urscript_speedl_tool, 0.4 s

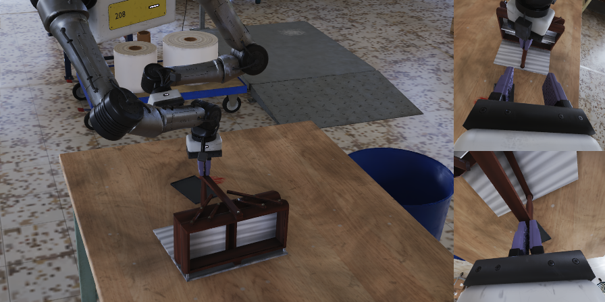R -44 989 1774, 0 100 0, -98 1 -17, 6. L -133 906 1905, 43 50 -75, -87 0 -50, 54. Base. Camera 1174, 1 46 89, 100 -2 0

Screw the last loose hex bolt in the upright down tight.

speedl(in_tool([0.002, 0.000, 0.000, 0.01, -0.01, 2.24]), a=5) # right
rq_move(255) # right
speedl(in_tool([0.000, 0.000, 0.000, 0.00, 0.00, 0.00]), a=5) # left
rq_move(108) # left
set_base([0.000, 0.000, 0.000])
